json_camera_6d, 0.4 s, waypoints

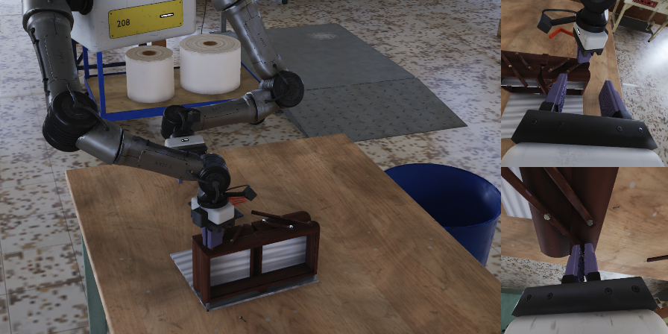R -88 169 1811, -2 89 46, 69 35 -64, 6. L -140 15 1906, 30 73 -61, -94 13 -31, 54. Base. Camera 1174, 2 -89 -46
{"right": {"position": [-0.088, 0.169, 1.811], "rotation": [0.726, -0.307, 0.616, 0.688, 0.350, -0.636], "gripper": 0.006}, "left": {"position": [-0.140, 0.015, 1.906], "rotation": [0.146, -0.666, -0.731, -0.941, 0.133, -0.310], "gripper": 0.054}, "base": [0.000, 0.000, 0.000]}

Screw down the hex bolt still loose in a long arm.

{"right": {"position": [-0.088, 0.169, 1.810], "rotation": [0.250, -0.447, 0.859, 0.968, 0.133, -0.212], "gripper": 0.021}, "left": {"position": [-0.140, 0.015, 1.905], "rotation": [0.146, -0.667, -0.731, -0.941, 0.134, -0.310], "gripper": 0.054}, "base": [0.000, 0.000, 0.000]}
